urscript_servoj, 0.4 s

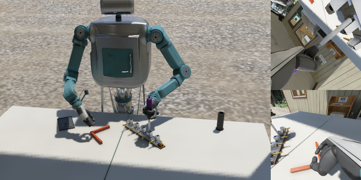R joints 17 18 -22 89 52 -63 16, 440 -84 836, -31 57 -76, 95 26 -20, 2, tips 17 34 106, 18 60 108, 7 44 74. L joints 0 37 -37 104 -85 -41 30, 490 284 941, 81 59 1, -58 80 -12, 0, tips 35 -64 103, 20 -37 68, 6 -37 67. Torso joints 379. Base. Camera 2022 438 1841, -89 -15 -43, -16 99 -2
servoj([0.2976, 0.3147, -0.3874, 1.5604, 0.9036, -1.0960, 0.2855]) # right
rq_move(249) # right
set_thumb([0.017, 0.034, 0.106]) # right
set_index([0.018, 0.060, 0.108]) # right
set_middle([0.007, 0.044, 0.074]) # right
servoj([0.0065, 0.6536, -0.6448, 1.8158, -1.4899, -0.7219, 0.5195]) # left
rq_move(255) # left
set_thumb([0.035, -0.064, 0.103]) # left
set_index([0.020, -0.037, 0.068]) # left
set_middle([0.006, -0.037, 0.067]) # left
set_torso([0.379])
set_base([0.000, 0.000, 0.0000])

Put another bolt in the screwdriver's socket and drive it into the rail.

servoj([0.2911, 0.3171, -0.3861, 1.5734, 0.8812, -1.1058, 0.3175]) # right
rq_move(248) # right
set_thumb([0.017, 0.035, 0.106]) # right
set_index([0.018, 0.059, 0.108]) # right
set_middle([0.006, 0.044, 0.074]) # right
servoj([-0.0416, 0.6055, -0.5658, 1.8135, -1.5306, -0.6606, 0.5139]) # left
set_thumb([0.034, -0.066, 0.102]) # left
set_index([0.021, -0.045, 0.058]) # left
set_middle([0.006, -0.047, 0.057]) # left
set_base([0.000, 0.000, 0.0001])
